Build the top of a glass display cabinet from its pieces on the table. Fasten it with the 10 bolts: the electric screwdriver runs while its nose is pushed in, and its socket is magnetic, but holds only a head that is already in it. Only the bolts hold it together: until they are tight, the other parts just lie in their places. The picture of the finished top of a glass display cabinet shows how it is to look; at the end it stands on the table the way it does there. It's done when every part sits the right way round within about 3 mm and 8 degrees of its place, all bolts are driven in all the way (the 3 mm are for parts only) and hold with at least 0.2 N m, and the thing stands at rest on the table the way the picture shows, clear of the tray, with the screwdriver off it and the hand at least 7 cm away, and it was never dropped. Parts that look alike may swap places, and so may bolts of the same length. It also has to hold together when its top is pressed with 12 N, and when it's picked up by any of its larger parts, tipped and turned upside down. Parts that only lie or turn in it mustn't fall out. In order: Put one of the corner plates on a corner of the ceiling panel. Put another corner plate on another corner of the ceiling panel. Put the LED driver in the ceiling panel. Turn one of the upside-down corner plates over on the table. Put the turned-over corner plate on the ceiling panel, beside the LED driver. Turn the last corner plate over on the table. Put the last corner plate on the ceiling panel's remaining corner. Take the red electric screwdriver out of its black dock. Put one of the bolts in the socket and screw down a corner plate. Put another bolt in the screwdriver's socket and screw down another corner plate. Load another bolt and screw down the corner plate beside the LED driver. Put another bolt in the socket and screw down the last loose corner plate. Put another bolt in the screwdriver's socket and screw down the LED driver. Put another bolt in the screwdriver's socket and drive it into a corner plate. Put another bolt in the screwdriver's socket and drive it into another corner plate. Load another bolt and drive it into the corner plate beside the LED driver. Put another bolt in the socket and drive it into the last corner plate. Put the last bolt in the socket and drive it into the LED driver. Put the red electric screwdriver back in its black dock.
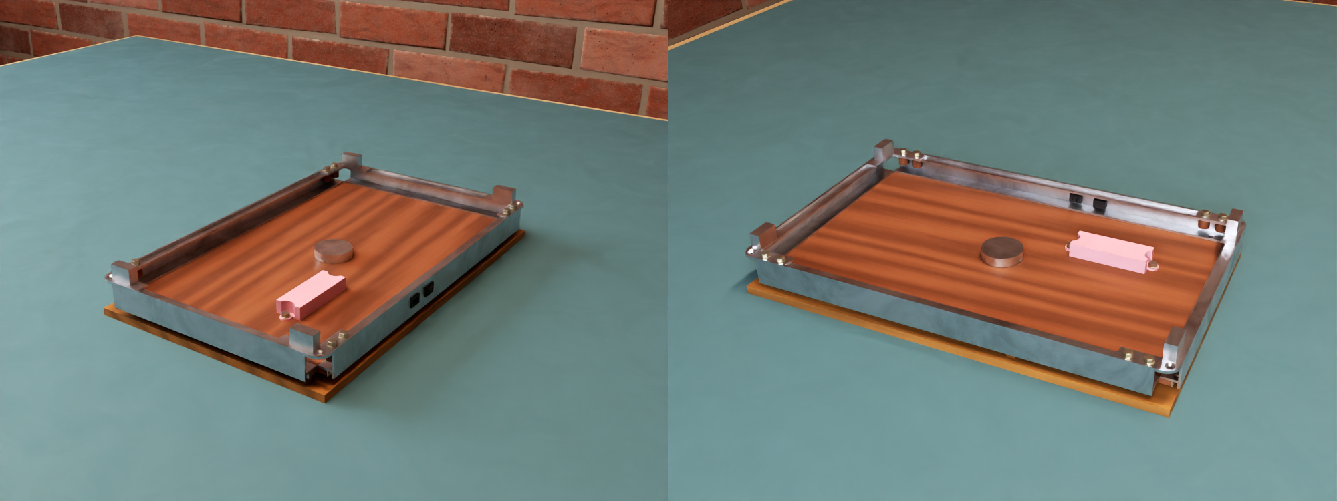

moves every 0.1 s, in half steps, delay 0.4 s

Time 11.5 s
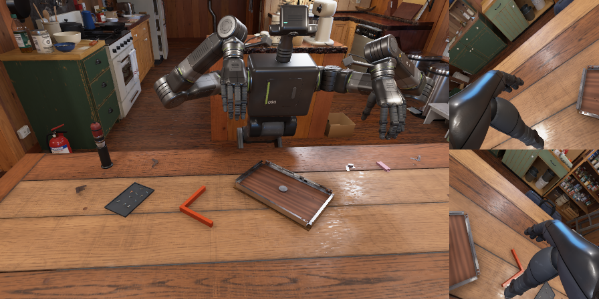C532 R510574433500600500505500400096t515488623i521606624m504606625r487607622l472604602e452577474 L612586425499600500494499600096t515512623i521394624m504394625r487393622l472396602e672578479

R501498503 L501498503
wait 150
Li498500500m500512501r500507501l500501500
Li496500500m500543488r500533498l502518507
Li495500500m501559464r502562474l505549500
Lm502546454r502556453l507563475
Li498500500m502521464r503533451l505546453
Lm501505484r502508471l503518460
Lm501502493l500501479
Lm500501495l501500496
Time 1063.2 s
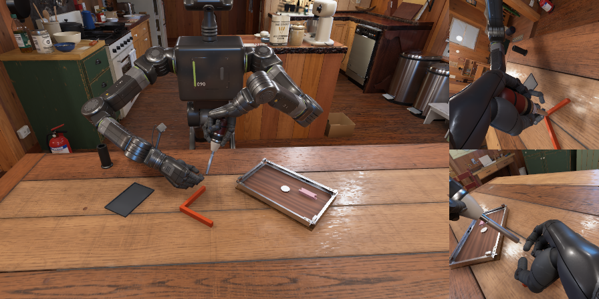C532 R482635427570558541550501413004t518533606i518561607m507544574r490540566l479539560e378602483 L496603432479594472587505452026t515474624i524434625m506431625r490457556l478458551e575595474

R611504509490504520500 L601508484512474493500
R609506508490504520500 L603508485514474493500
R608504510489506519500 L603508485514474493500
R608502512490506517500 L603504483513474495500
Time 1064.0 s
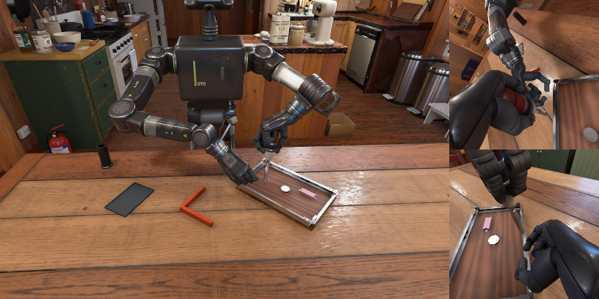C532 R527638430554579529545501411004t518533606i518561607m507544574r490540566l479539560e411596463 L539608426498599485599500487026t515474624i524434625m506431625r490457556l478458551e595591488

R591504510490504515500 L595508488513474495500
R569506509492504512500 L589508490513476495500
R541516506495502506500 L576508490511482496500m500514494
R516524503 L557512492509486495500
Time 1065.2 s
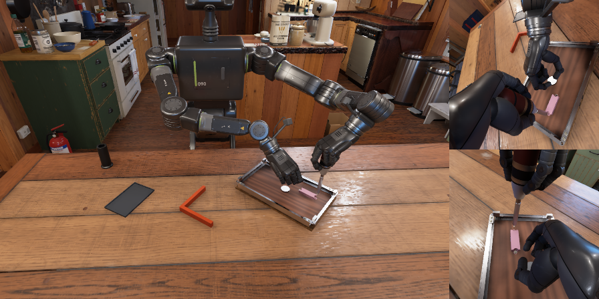C532 R561644433539591518541500409004t518533606i518561607m507544574r490540566l479539560e455594465 L580618420505600505598494521026t515473624i524434625m506431625r490457556l478458551e602587493

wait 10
Lt503469488
hold
hold
hold
hold
hold
hold
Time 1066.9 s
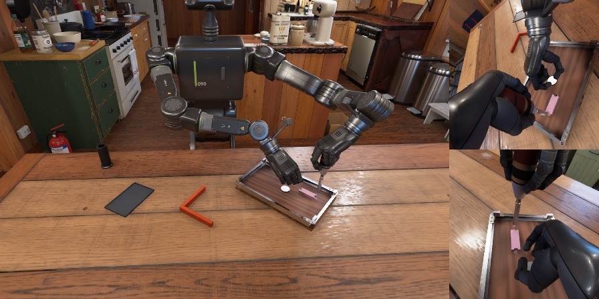C532 R561644433539591518541500409004t518533606i518561607m507544574r490540566l479539560e455594465 L580618420505600505598494521026t516473624i524434625m506431625r490457556l478458551e602587493

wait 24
L496500503
L494508504
L492514503e501502503
L495514502
L497508501
hold
hold
hold
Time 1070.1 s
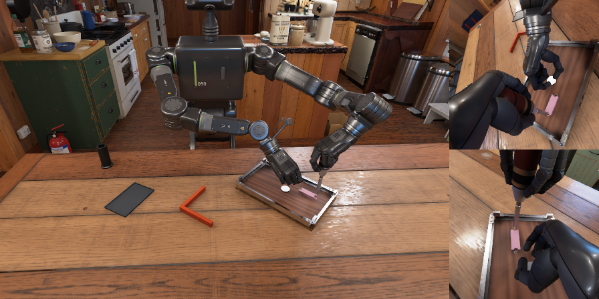C532 R561644433539591518541500409004t518533606i518561607m507544574r490540566l479539560e455594465 L579620420505600505598494521026t516473624i524434625m506431625r490457556l478458551e602588494

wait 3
L498496504
L500500504
L500502504
L499502502
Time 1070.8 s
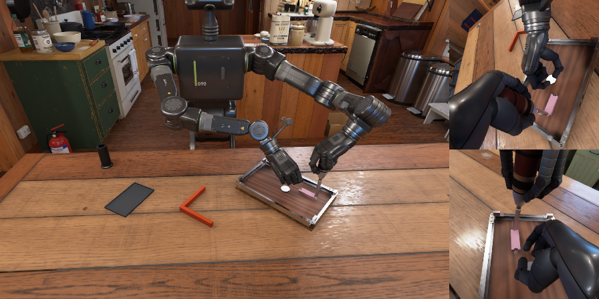C532 R561644433539591518541500409004t518533606i518561607m507544574r490540566l479539560e455594465 L579622420505600505598494521026t516473624i524434625m506431625r490457556l478458551e602588494

L497500501
hold
hold
hold
hold
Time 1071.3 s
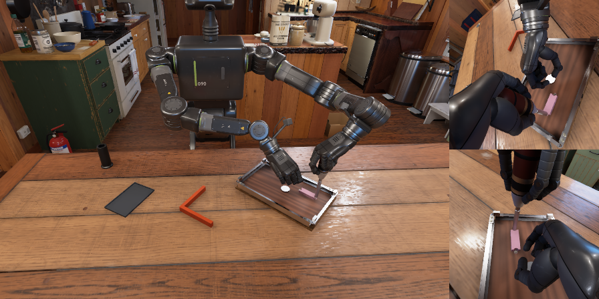C532 R561644433539591518541500409004t518533606i518561607m507544574r490540566l479539560e455594465 L580622420505600505598495521026t516473624i524434625m506431625r490457556l478458551e602588494

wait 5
Le486526493
L499498502
hold
hold
hold
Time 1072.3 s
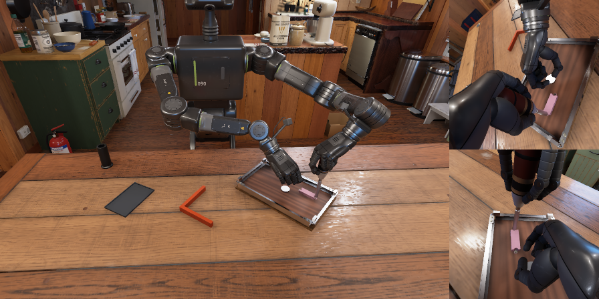C532 R561644433539591518541500409004t518533606i518561607m507544574r490540566l479539560e455594465 L579622420505600505598494521026t516473624i524434625m506431624r490457556l478458551e602588494

L496496503
hold
hold
hold
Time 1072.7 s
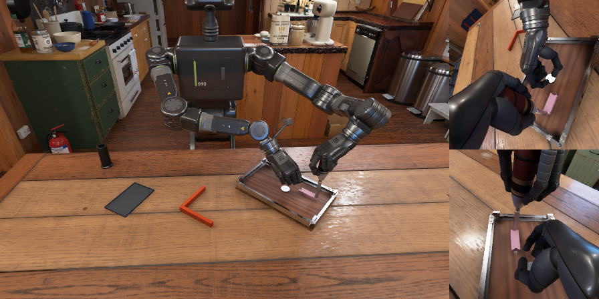C532 R561644433539591518541500409004t518533606i518561607m507544574r490540566l479539560e455594465 L580623420505600505598494521026t516473624i524434625m506431625r490457556l478458551e600592494

L496496503
hold
L498498504
hold
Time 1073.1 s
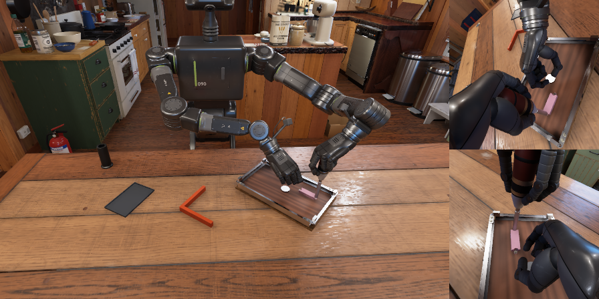C532 R561644433539591518541500409004t518533606i518561607m507544574r490540566l479539560e455594465 L579623420505600505598494521026t516473624i524434625m506431625r490457556l478458551e600592494

hold
hold
L497498501
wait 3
L498498504
L498504504
L498508504
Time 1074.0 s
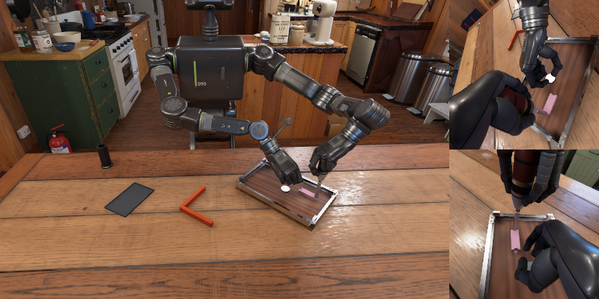C532 R561644433539591518541500409004t518533606i518561607m507544574r490540566l479539560e455594465 L579624420505600505598494521026t516473624i524434625m506431625r490457556l478458551e600592494

L499510502m499514495
hold
hold
L499506502
hold
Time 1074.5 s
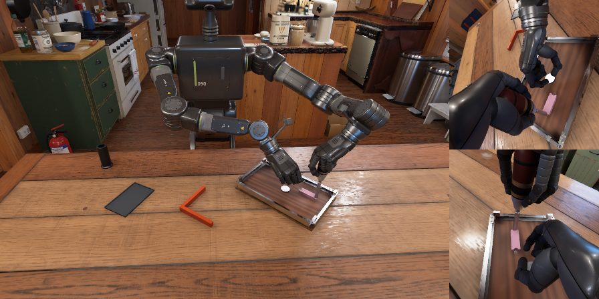C532 R561644433539591518541500409004t518533606i518561607m507544574r490540566l479539560e455594465 L579624420505600504598495521026t516473624i524434625m506431624r490457556l478458551e600592494

L499508502501502498500
hold
Lt502470488
hold
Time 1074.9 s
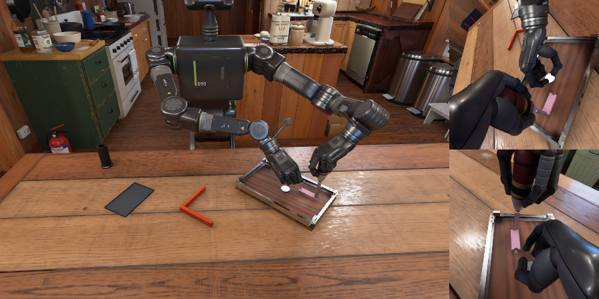C532 R561644433539590518541500409004t518533606i518561607m507544574r490540566l479539560e455594465 L579625420504600505598495521026t516473624i524434625m506431624r490457556l478458551e600593494

L498506504
hold
L499508502t501470488
hold
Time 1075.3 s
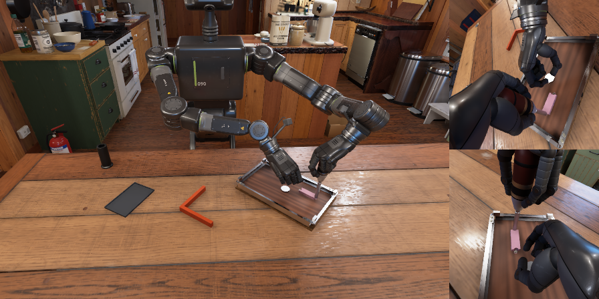C532 R561644433539590518541500409004t518533606i518561607m507544574r490540566l479539560e455594465 L579625420505600505598494520026t516473624i524434625m506431624r490457556l478458551e600593493

L499506502
hold
L499506502
L499508502
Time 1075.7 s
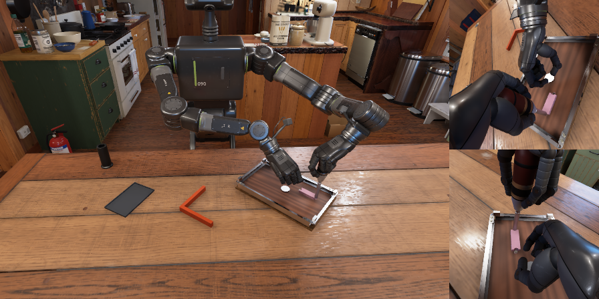C532 R561644433539591518541500409004t518533606i518561607m507544574r490540566l479539560e455594465 L579625420505600505598494520025t516473624i524434625m506431624r490457556l478458551e600593494

L499508502501502498500
hold
hold
hold
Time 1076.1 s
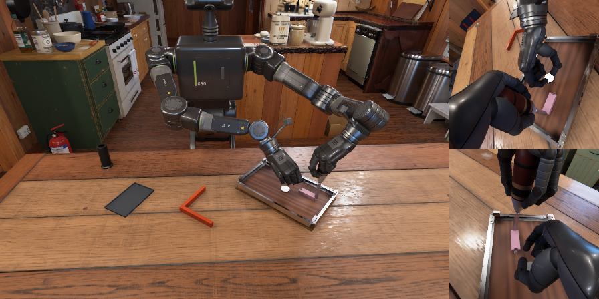C532 R561644433539591518541500409004t518533606i518561607m507544574r490540566l479539560e455594465 L579625420505600505598494520025t516473624i524434625m506431624r490457556l478458551e600593493

hold
L500508504
hold
hold
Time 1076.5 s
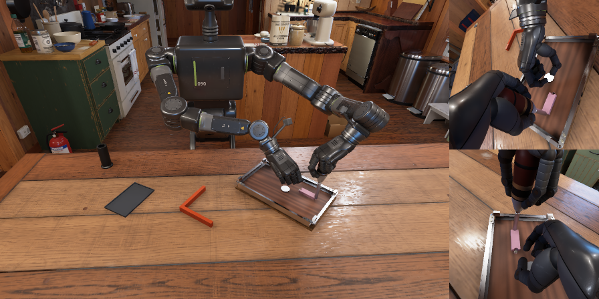C532 R561644433539591518541500409004t518533606i518561607m507544574r490540566l479539560e455594465 L579625420505600505598494519025t516473624i524434625m506431624r490457556l478458551e600593493

L499506502500502500500
L499508502t500470488
hold
hold
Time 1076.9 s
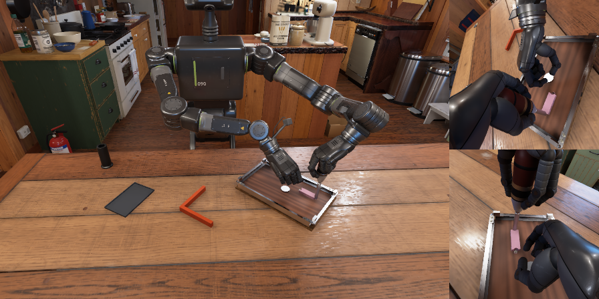C532 R561644433539591518541500409004t518533606i518561607m507544574r490540566l479539560e455594465 L579626420505600505598494519025t516473624i524434625m506431624r490457556l478458551e600593493

hold
hold
L498496504t494470488i499513496m501511496
L499496502500500500500t496470488
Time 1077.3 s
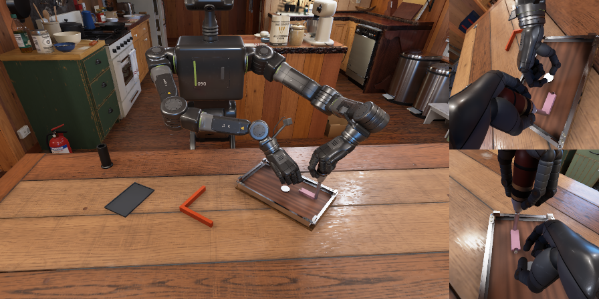C532 R561644433539591518541500409004t518533606i518561607m507544574r490540566l479539560e455594465 L579626420505600505598495519025t519473624i524433625m505432624r490457556l478458551e600593493

Li498512497
Li498511497
hold
L498500504
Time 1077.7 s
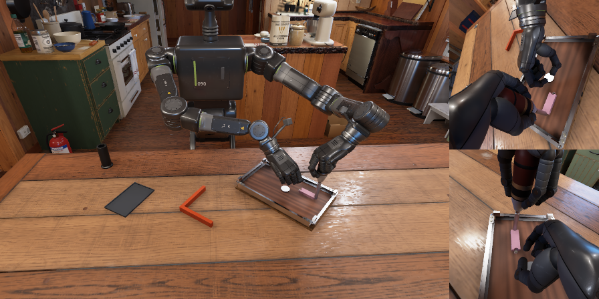C532 R561644433539591518541500409004t518533606i518561607m507544574r490540566l479539560e455594465 L579625420505600504598495519025t518473624i524434625m505432624r490457556l478458551e600593493

L498496504t496469488
hold
L498496504
L499500502
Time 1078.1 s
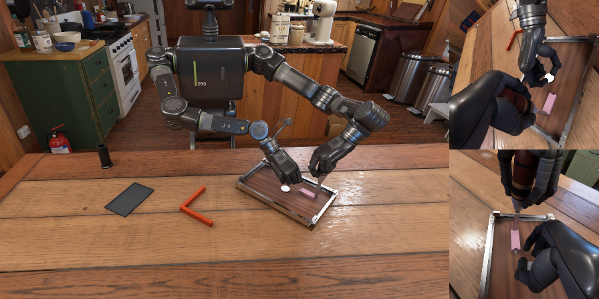C532 R561644433539591518541500409004t518533606i518561607m507544574r490540566l479539560e455594465 L579625420504600504598495519025t517473624i524434625m506432624r490457556l478458551e600593493

L499506502m500513495
L497512501
hold
hold
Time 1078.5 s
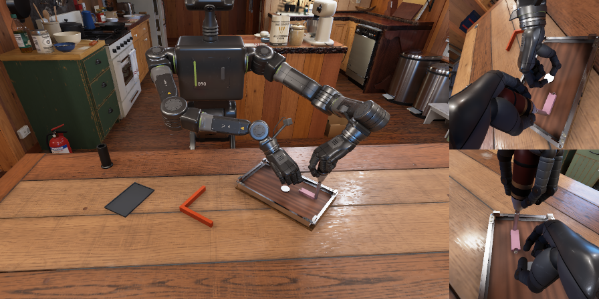C532 R561644433539591518541500409004t518533606i518561607m507544574r490540566l479539560e455594465 L579625420505600505598495519026t516474624i524434625m506432624r490457556l478458551e600593493

hold
Lt494470488
hold
hold
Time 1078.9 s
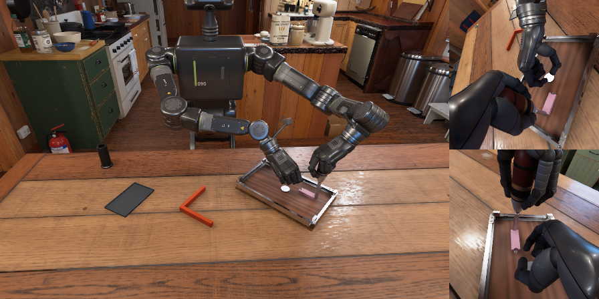C532 R561644433539591518541500409004t518533606i518561607m507544574r490540566l479539560e455594465 L579626420504600504598495520025t519473624i524434625m505432624r490457556l478458551e600593493

hold
hold
Lt496469488
L503502504499500502500
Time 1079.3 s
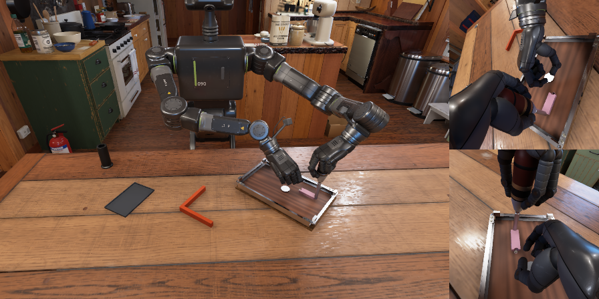C532 R561644433539591518541500409004t518533606i518561607m507544574r490540566l479539560e455594465 L579626420504600504598495519025t516474624i524434625m506432624r490457556l478458551e600593493

L507498503497500505500m500512496
L514496507495500511500
L517500510492500516500
L521502512491500518500
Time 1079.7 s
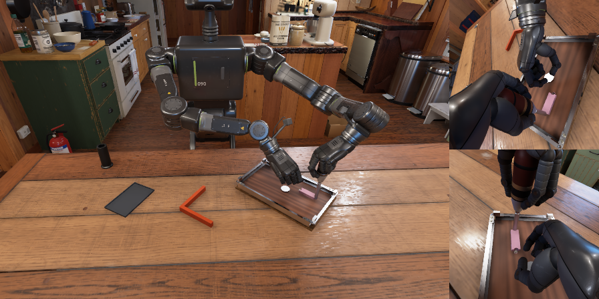C532 R561644433539591518541500409004t518533606i518561607m507544574r490540566l479539560e455594465 L579626420504600504598495519025t516474624i524435625m506432624r490456556l478458551e600593493

L521504512491500518500
L521504512491500518500
L522506510491500518500
L523506511490500520500
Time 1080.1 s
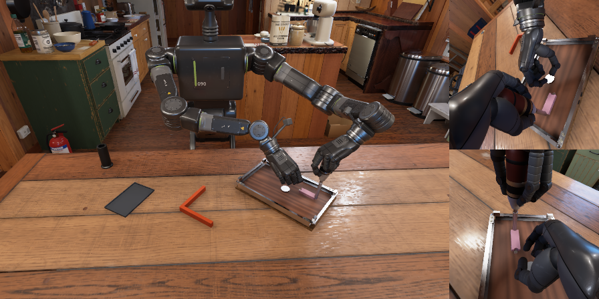C532 R561644433539591518541500409004t518533606i518561607m507544574r490540566l479539560e455594465 L582625421496600501598504519025t516474624i524435625m506432624r490456556l478458551e601594495

L523506511491500518500
L521504512490500517500
L519502511490500515500
L515496510
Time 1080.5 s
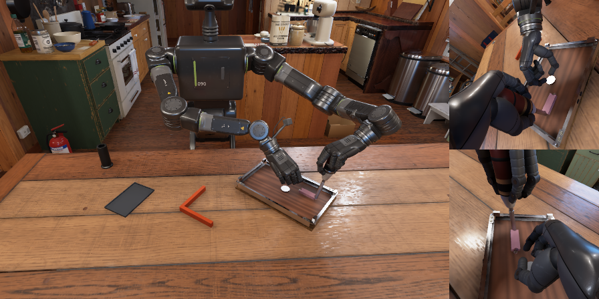C532 R561644433539591518541500409004t518533606i518561607m507544574r490540566l479539560e455594465 L586626423484599496597517518025t515474624i524434625m506431624r490456556l478458551e603595499

L508486506
L501472503497500501500m500514495
L497454501m500513496
L497440501
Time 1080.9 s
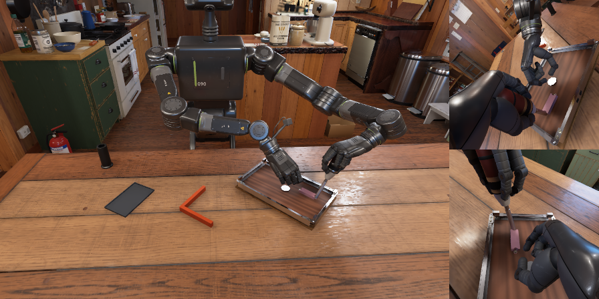C532 R561644433539591518541500409004t518533606i518561607m507544574r490540566l479539560e455594465 L589626424472596491594529517025t515473624i524434625m506431624r490456556l478458551e604597501

L498436504
L498452504t499469488m500513495
hold
hold
